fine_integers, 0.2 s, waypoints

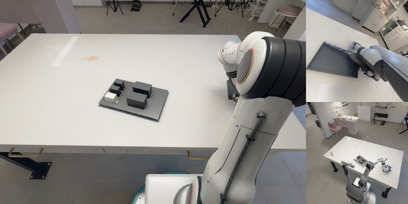R 515 -271 -19, 1 6 -100, -53 -85 -6, 0, tips 93 135 113, 31 45 97, 7 45 81, -17 45 74, -41 59 64. Base. Head 0 50. Camera 18 156 592, 64 0 -77, 0 -100 0
51505,-27080,-1888,-29593,8509,40,0,9271,13541,11257,3055,4533,9671,750,4535,8088,-1682,4524,7384,-4138,5950,6350,0,0,0,4,8742

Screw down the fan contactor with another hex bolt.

51490,-27158,-2012,-29439,8599,519,0,9111,13565,11353,3101,4543,9176,777,4856,8136,-1626,4753,7127,-4137,5946,6364,-1,-7,0,10,8747
